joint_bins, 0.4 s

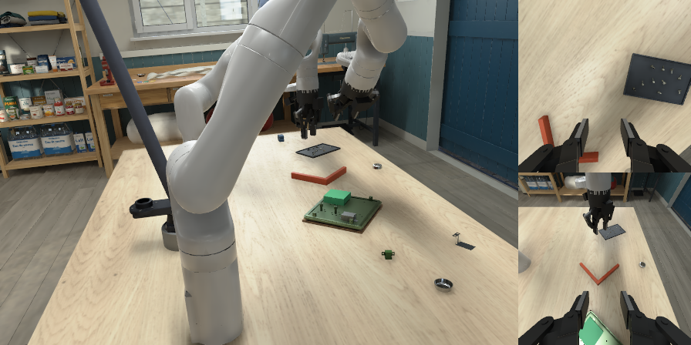R joints 8 36 -36 94 -30 32 78, 461 132 1008, 0 70 -71, 100 0 0, 44. L joints 29 55 85 112 -58 74 -52, 443 459 878, 0 0 -100, 78 63 0, 45. Camera 71 -945 1265, 12 93 -34, 99 -16 -7

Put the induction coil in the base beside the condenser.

128 128 128 128 128 128 128 131 77 138 122 109 121 134 111 133
